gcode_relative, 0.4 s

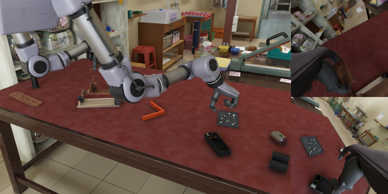R 569 -422 915, 0 0 -100, 81 -59 0, 40, tips 16 9 117, 24 83 118, 5 44 74, -11 40 66, -27 38 59. L 482 324 954, -2 1 -100, -72 -70 1, 77, tips 15 -2 125, 25 -93 126, 5 -93 125, -12 -43 56, -28 -40 51. Base. Camera -284 -809 1391, 65 63 -43, 70 -72 -1

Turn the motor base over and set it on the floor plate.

T1 G91 G1 X0.0 Y0.0 Z0.0 A0.0 B0.0 C0.0 S39.5
T2 G91 G1 X0.0 Y0.0 Z0.0 A0.0 B0.0 C0.0 S61.6
M100 (base) 1.8 -34.8 2.1
